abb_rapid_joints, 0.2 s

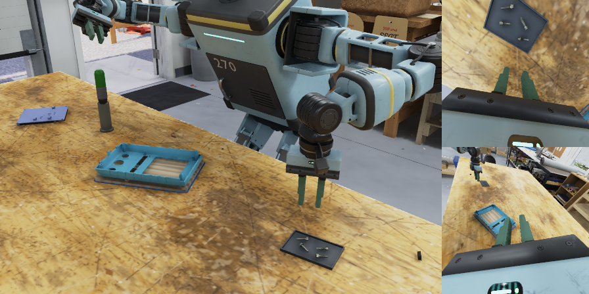R joints 112 85 -68 124 137 -41 109, 461 -240 337, 40 85 -34, 86 -21 47, 18. L joints 127 89 -107 112 -94 80 52, 395 491 69, 0 -1 -100, 48 -88 1, 26. Torso joints 366. Base. Camera 1108 933 597, -63 -64 -44, -71 71 -1
T_ROB_R: MoveAbsJ [112.0,85.5,-68.1,123.6,136.7,-41.1,108.8], vmax, fine, tool0;
T_ROB_R: g_MoveTo 17.9;
T_ROB_L: MoveAbsJ [126.6,89.1,-107.2,112.3,-93.6,80.0,51.9], vmax, fine, tool0;
T_ROB_L: g_MoveTo 26.3;
Set_torso [365.8];
Set_base [0.0,0.0,0.0];

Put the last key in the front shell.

T_ROB_R: MoveAbsJ [112.0,85.5,-68.1,123.6,136.6,-41.1,108.9], vmax, fine, tool0;
T_ROB_L: MoveAbsJ [125.3,93.4,-105.5,107.6,-93.8,80.4,42.6], vmax, fine, tool0;
Set_base [0.0,0.1,0.0];
